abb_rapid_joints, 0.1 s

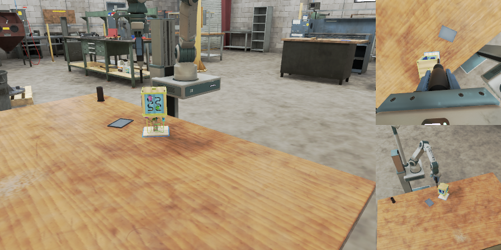R joints 32 32 -53 81 25 79 44, 277 -491 1112, 0 0 -100, -78 63 0, 37. Torso joints 507. Base. Camera 1284 -1206 1231, -66 66 -35, 71 71 0
MoveAbsJ [32.0,31.9,-52.8,81.2,25.4,79.2,43.9], vmax, fine, tool0;
g_MoveTo 37.0;
Set_torso [507.2];
Set_base [0.0,0.0,0.0];

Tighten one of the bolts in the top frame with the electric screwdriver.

MoveAbsJ [32.1,32.4,-52.4,80.7,25.7,79.5,43.9], vmax, fine, tool0;
g_MoveTo 27.0;
